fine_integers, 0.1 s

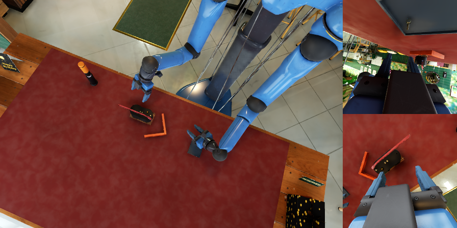R 506 -312 179, 36 -8 -93, -20 -98 0, 84. L 459 37 65, -24 -81 -54, 96 -28 0, 44. Base. Camera 786 28 1154, -29 -13 -95, -60 80 7
50609,-31178,17889,30286,-3085,5787,8407,45884,3679,6460,18804,14026,-10234,4401,0,0,0

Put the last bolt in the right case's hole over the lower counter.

50557,-31363,17860,30300,-3094,5797,8407,45839,3515,6508,18819,14034,-10218,4401,1268,4521,-17
